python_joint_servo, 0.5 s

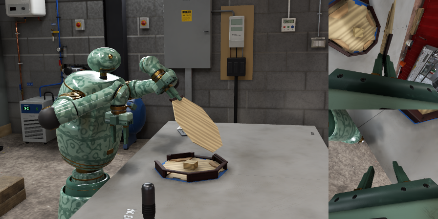R joints 104 67 -70 124 149 -134 18, 440 -299 932, 0 0 -100, 100 0 0, 50. L joints 117 -2 -69 84 103 -133 -146, 598 -63 1080, 68 0 -73, 73 1 68, 7. Torso joints 178. Base. Camera 1374 -1616 1373, -47 86 -19, 88 47 -2
right.servo_j([1.819, 1.169, -1.216, 2.160, 2.600, -2.332, 0.308])
right.gripper.move(0.050)
left.servo_j([2.049, -0.037, -1.205, 1.462, 1.804, -2.328, -2.544])
left.gripper.move(0.007)
torso.move(0.178)
base.move(0.000, 0.000, 0.000)

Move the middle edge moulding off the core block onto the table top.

right.servo_j([1.816, 1.171, -1.215, 2.160, 2.598, -2.330, 0.305])
left.servo_j([2.050, -0.039, -1.206, 1.464, 1.798, -2.328, -2.542])
left.gripper.move(0.000)
base.move(-0.031, -0.020, 0.102)
